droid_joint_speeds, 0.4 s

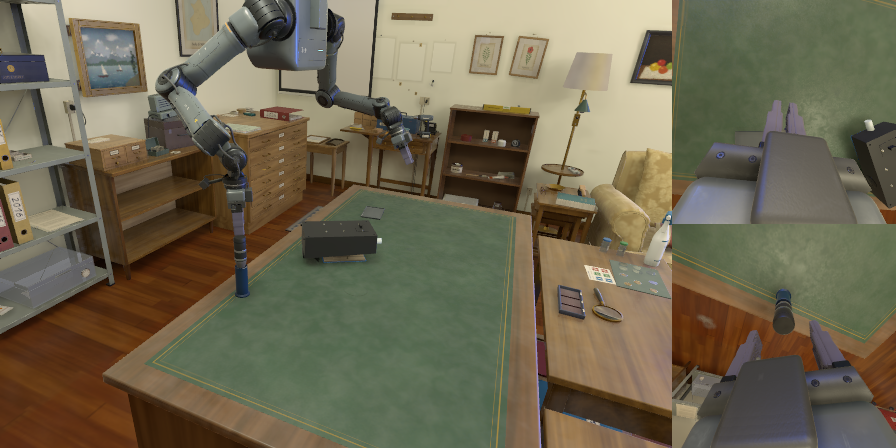R joints -50 24 37 106 -66 -41 13, 96 -492 242, 3 2 -100, 57 -82 0, 70. L joints -20 31 0 112 -35 -53 53, 409 330 304, 49 -1 -87, 0 -100 1, 10. Torso joints 738. Base. Camera 783 -1431 750, -34 85 -40, 92 39 5

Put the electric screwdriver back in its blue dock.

[-0.02, 0.02, 0.04, 0.06, -0.08, 0.01, 0.09, 0.26, 0.00, 0.00, 0.00, 0.00, 0.00, 0.00, 0.00, 0.89, 0.000, 0.000, 0.000, 0.000]
